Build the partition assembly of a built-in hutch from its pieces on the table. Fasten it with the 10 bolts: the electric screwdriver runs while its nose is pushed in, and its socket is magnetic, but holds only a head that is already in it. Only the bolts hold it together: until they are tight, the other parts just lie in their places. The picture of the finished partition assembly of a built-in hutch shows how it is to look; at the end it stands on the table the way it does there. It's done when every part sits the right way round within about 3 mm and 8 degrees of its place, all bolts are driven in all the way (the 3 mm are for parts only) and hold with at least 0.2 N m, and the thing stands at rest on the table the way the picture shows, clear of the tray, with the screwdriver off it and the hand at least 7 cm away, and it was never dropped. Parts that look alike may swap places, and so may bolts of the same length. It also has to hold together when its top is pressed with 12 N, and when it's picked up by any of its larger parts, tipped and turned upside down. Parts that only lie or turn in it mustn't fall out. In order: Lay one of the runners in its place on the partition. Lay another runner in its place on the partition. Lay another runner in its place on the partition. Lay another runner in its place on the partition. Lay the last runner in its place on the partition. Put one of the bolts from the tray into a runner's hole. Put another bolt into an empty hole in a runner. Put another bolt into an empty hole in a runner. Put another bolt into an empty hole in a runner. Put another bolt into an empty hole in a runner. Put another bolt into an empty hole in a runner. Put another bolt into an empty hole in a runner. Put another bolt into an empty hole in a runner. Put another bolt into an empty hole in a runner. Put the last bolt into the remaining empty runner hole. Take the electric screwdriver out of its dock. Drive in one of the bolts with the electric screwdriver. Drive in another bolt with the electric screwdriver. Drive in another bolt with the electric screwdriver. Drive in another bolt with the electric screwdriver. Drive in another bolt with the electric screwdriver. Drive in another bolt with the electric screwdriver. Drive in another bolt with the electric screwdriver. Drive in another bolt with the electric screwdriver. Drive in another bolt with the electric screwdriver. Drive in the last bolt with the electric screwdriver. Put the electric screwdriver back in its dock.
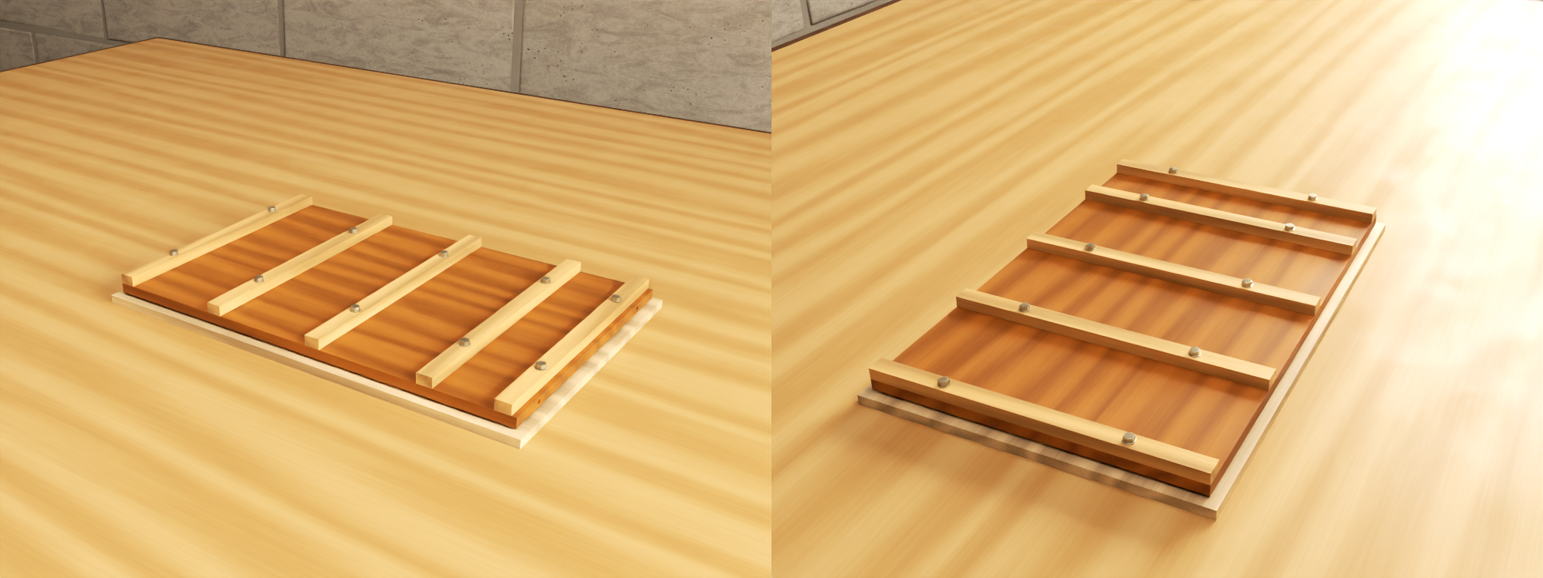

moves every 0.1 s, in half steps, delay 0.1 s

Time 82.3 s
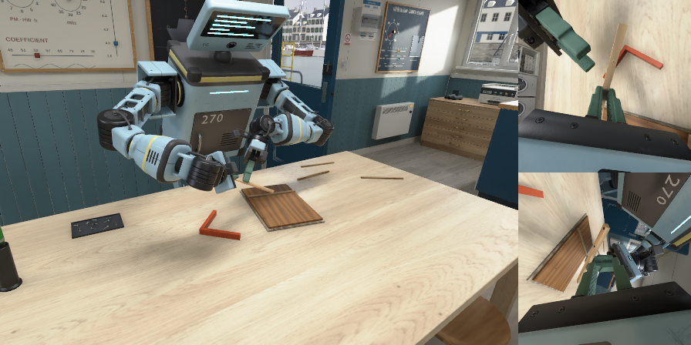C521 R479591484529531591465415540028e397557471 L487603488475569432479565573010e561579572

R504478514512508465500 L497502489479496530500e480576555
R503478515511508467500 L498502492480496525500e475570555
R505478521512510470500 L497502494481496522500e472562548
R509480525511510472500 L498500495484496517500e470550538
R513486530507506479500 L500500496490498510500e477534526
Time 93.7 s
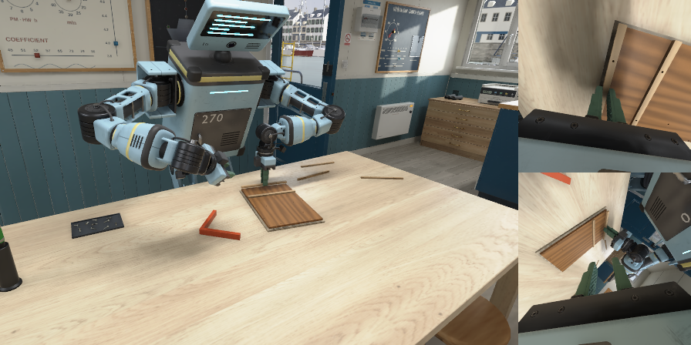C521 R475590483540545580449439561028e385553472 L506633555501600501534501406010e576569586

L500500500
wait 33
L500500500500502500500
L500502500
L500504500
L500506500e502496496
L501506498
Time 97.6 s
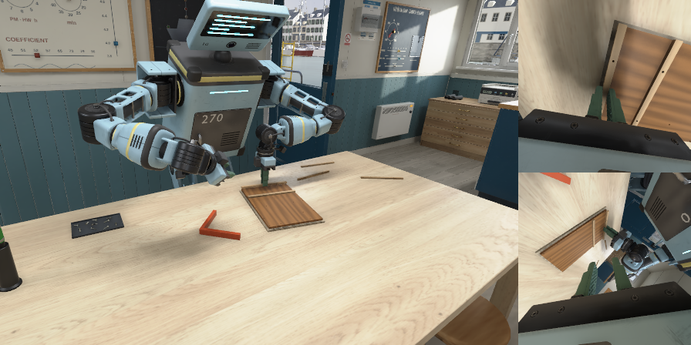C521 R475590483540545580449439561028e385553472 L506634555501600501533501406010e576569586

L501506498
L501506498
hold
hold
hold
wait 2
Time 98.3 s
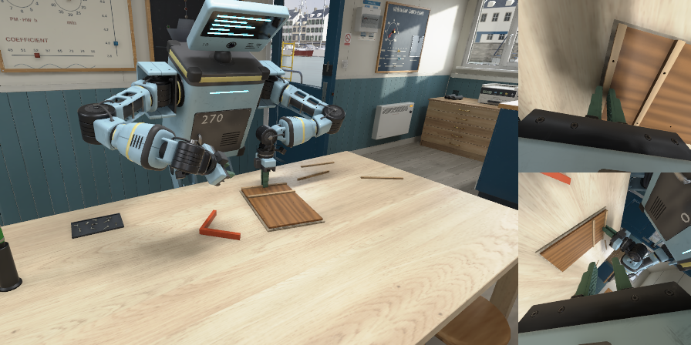C521 R475590483540545580449439561028e385553472 L507635555501600501533501406010e576569585

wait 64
L500502500500502500515
L500502500500502500514
hold
hold
hold
L500496500
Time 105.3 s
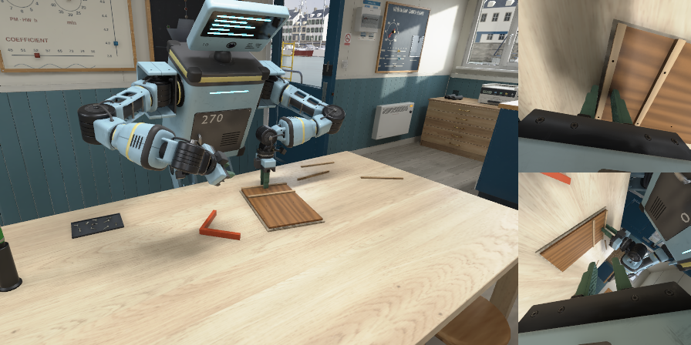C521 R475590483540545580449439561028e385553472 L507635555501600501532501405024e576569585

L503488499
L507476499
L517466502500498500516
L537464507
L563470509
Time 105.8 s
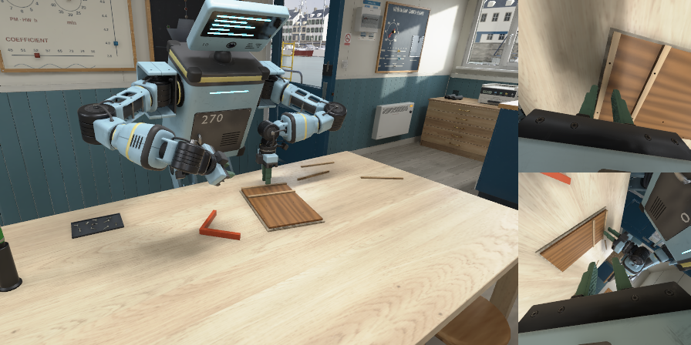C521 R475590483541545580449439561028e385553472 L509629555501600501533501406033e578566586

L586482517
L599492524502498501500
L600498529
L598500530500498500500
L591498533e516468597
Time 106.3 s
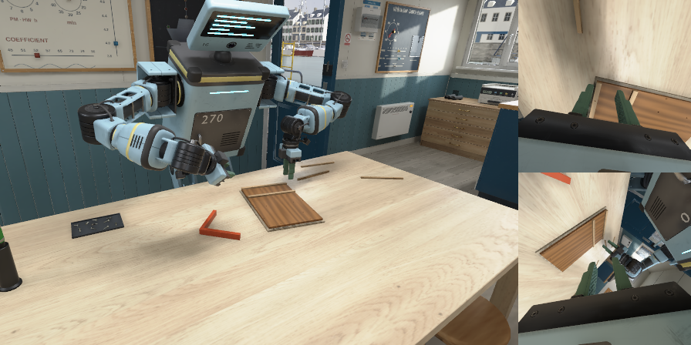C521 R475590483541545580449439561028e385553472 L534626561500600502534502406040e588557610

L586498535500498500500
L581502539
L577502546501498498500
L574502551
L570502556500498500500
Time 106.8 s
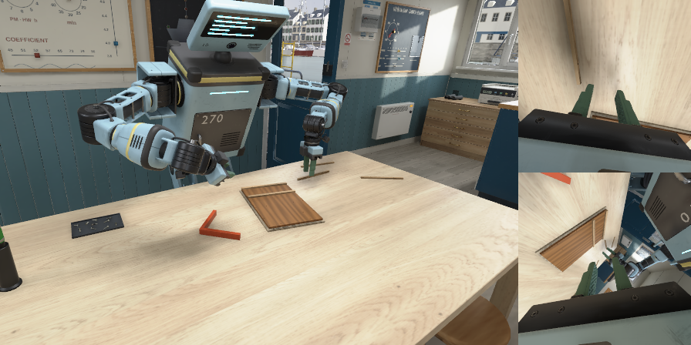C521 R475590483541545580449439561028e385554472 L554626571500600502536502407040e589551636

L564502562
L560502566500498500500
L556500569501496498500
L552498571
L549498578500498500500
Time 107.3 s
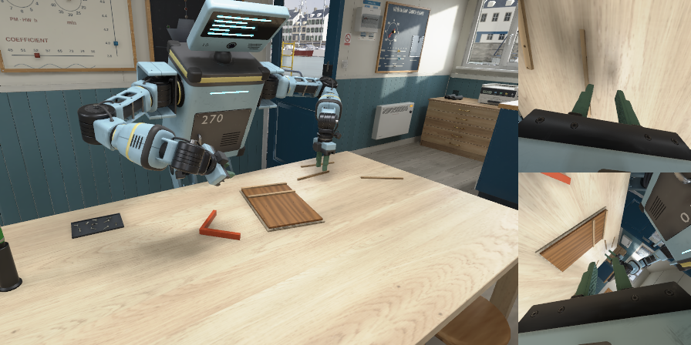C521 R475590483541545580449439561028e385554472 L573626590500600502538502407040e583546659

L543500585
L537502588500498500500
L532502588e445482568
L529502593500498500500
L524502599e436482563
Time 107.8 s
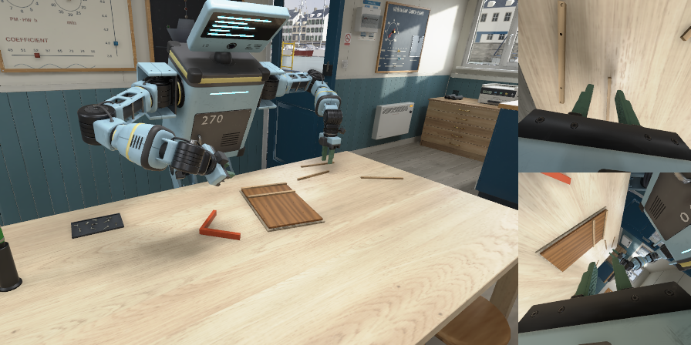C521 R475591483540545580450438561028e384554472 L584626613499600501539502408040e569540679

Re501492503 L520502602501498498500
L516508593
L509518575502498501500
L509516550
L504522527
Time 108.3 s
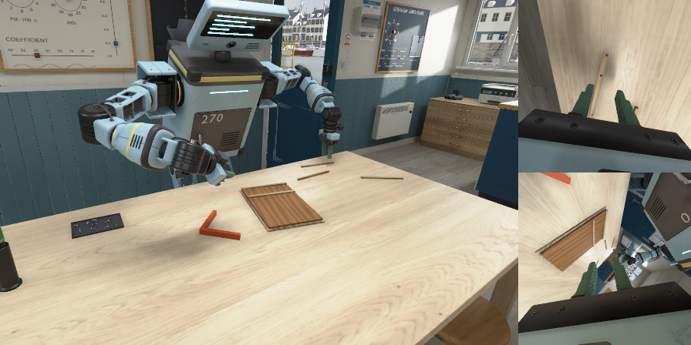C521 R475590483541545580449439561028e385553472 L588629637500600502541502409040e553535693

L501520510
L502512501
L500504500
hold
hold
hold
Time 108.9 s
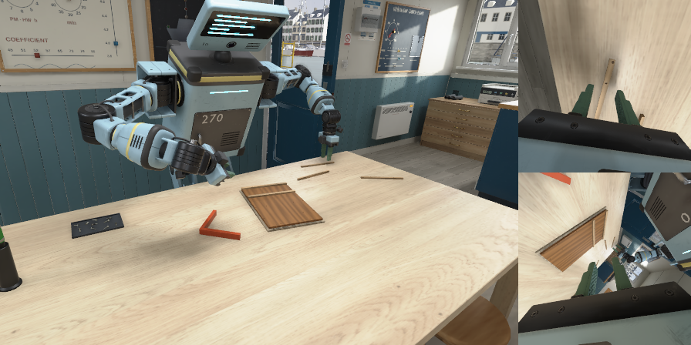C521 R475590483540545580449439561028e385553472 L588632640499600502541502409040e553535693

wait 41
L502504501500500500488
L504510500
L504516500
L504524500
L504526500
L504518500
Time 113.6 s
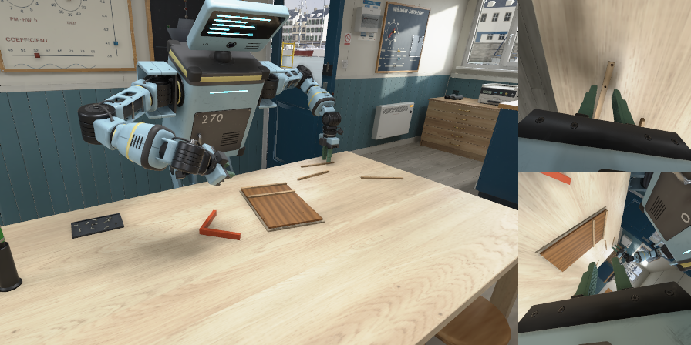C521 R475590483540545580449439561028e385553472 L589636640499600502541502409028e555536692

L502510501
L499506502
L497504501
hold
L500500500498500499500
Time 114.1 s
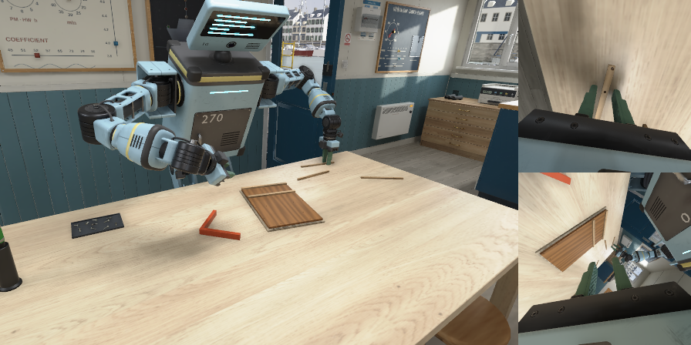C521 R475590483540545580449439561028e385553472 L589639640500600502541502409028e557536691

L501500498498500499472
L500500500
hold
hold
hold
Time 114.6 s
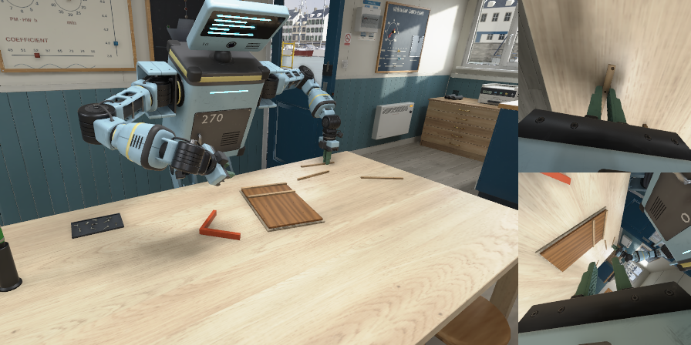C521 R475590483540545580449439561028e385553472 L589639640500600501541501409011e557536691

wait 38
R500500500500500500512 L500498500
R502500501498500499500 L500494500
R504502502498498495500 L500488500
R506504501496494486500 L499476497
R509506500495490479500 L500464487496502498500
R513506500494486474500 L505458462491506495500e489502508
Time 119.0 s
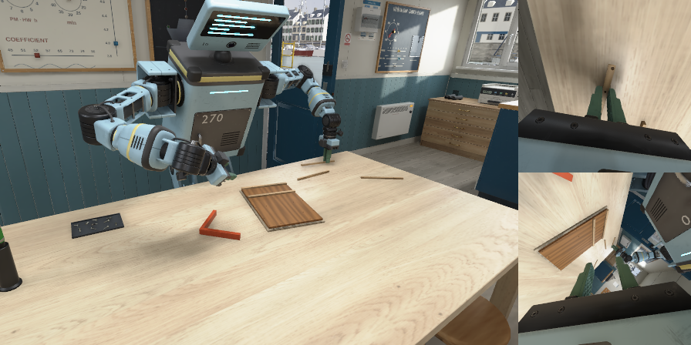C521 R476591483541545580447441561040e385554472 L589637640500600501541501409011e556535692

R517508502491484470500 L507460436487508495500
R517508502490484467500 L512468411480512494500
R515510501492486468500 L511478395475514491500e529518479
R515510501491486466500 L508484388473516492500
R515512501491486466500 L502488390473516492500
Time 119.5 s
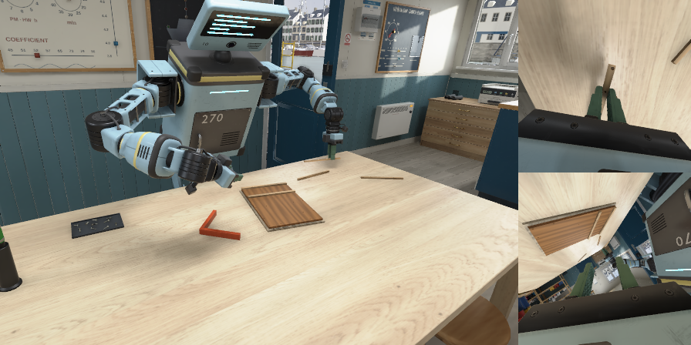C521 R480593483541539582424465555040e390559473 L592626620505599486532485407011e558537690

R514514503492488468500 L495490391473516492500e535518469
R514510503490488467500 L492488389470516493500
R515508501490488467500 L487486393469516495500
R518504501491488466500 L483484397471514496500
R517510502491488466500 L477490399472516496500
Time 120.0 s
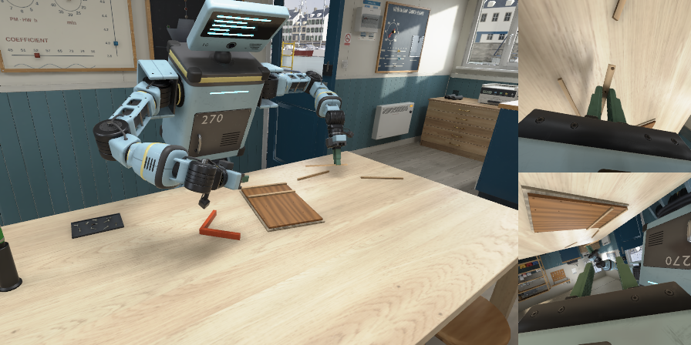C521 R484596484542533585411496546040e394565473 L591623590508591459516458410011e568542681

R514510503491490466500 L473490399471516498500
R513508500491490466500 L470488404470516497500
R515508501491490466500 L464484406470516497500
R515510501491492466500 L461484408470516500500
R515510501489492465500 L459484412471514503500
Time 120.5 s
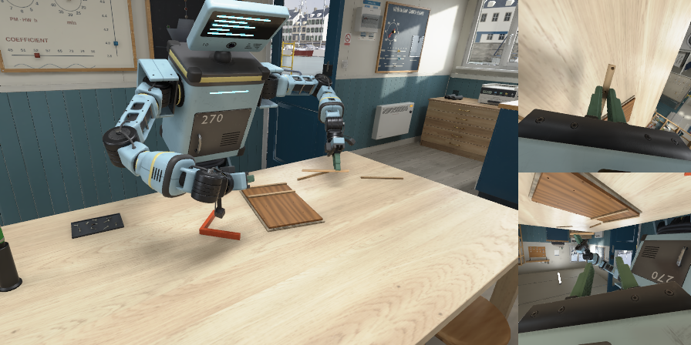C521 R489598484543525587411530535040e400571475 L583620563502576435502435424011e578544668

R515508501489492465500 L456484413471514503500
R514508503491492466500 L453484414472516501500
R514510503490492467500 L447486417471516503500
R515510501491494466500 L442488421470516504500
R515508501491494466500 L441486425472514505500
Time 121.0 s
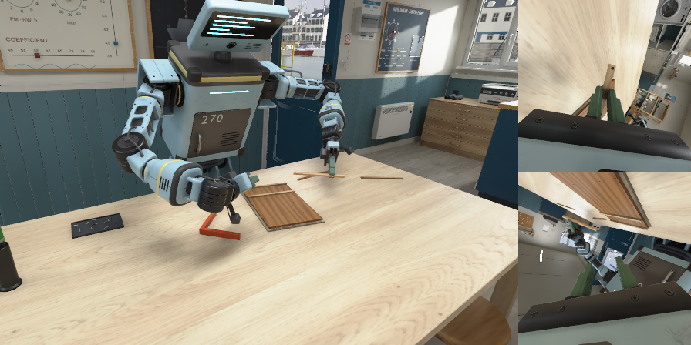C521 R493601485543519588424560524040e405576477 L570616538490556418493417444011e585550652

R515508501491494466500 L437484427472514505500
R515508501489494465500 L431486429472514505500
R516508500489496465500 L427488429471516507500
R516508500491496466500 L424486430473516508500
R515510501492496464500 L421484432473514508500
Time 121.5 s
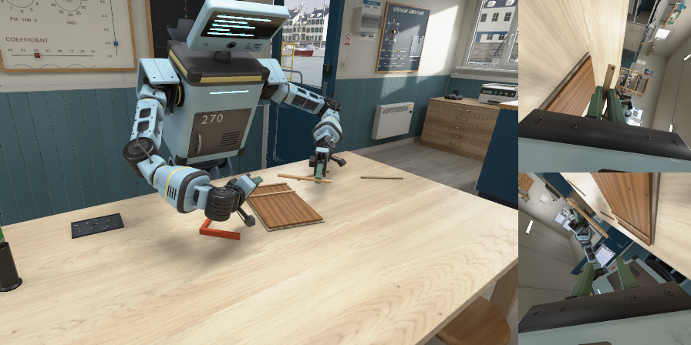C521 R497603485544512589447584514040e412581480 L552612518474532409492405469011e584571639

R515510501490496463500 L413484437472514510500
R514508503489498465500 L414484445474514511500
R518508509491498466500 L424484452479512509500
R521510516491498466500 L437488461485510508500
R526508528492498468500 L460494476488508505500
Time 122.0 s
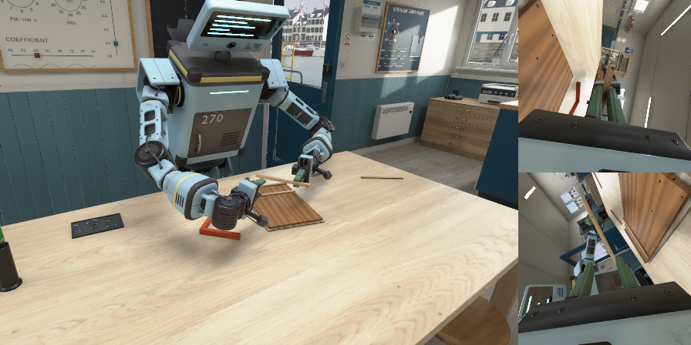C521 R501605486544505590479598505040e419584483 L530608501460507409498400493011e574591624

R528504536494500474500 L481498490
R527502539495500484500
R523502537498500492500
R518502535
R513500527
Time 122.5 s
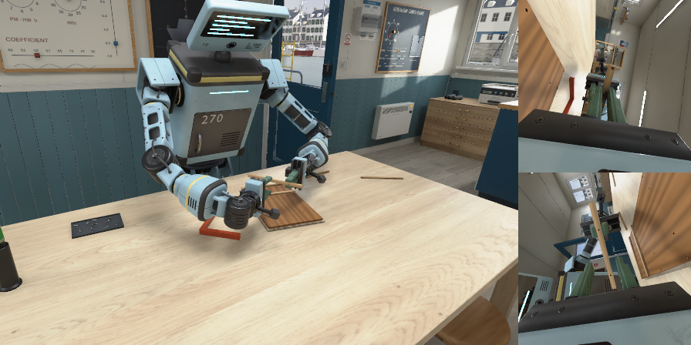C521 R508607495543501590499600500040e422589487 L524607497457501410500400499011e571595620

R506500514
R502500505
hold
hold
hold
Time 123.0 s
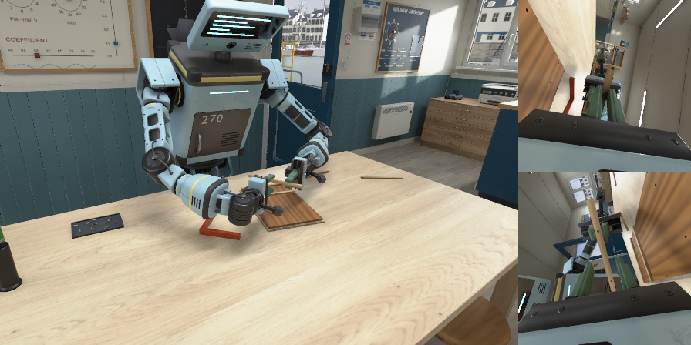C521 R510607499544501590499600500040e421590488 L524607497457501410500400498011e571595620

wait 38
R502500501498500499488
R503500504
R504500509501500498500
R507502517
R511500522
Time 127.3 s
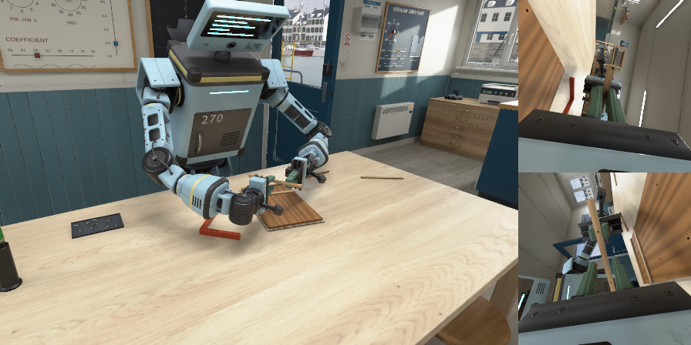C521 R511607500544500590500600500028e421590488 L524607497457501410500400498011e571595620

R510500519
R507502513
R502502508
hold
hold
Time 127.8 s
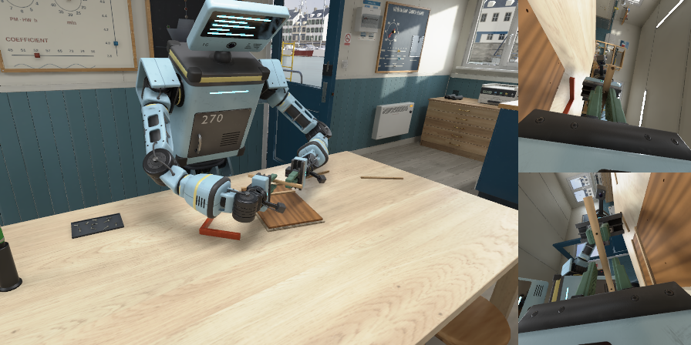C521 R513607504544500590500600500028e422592489 L524607497457501410500400498011e571595620

R500500500500500500472
hold
hold
hold
L500500500
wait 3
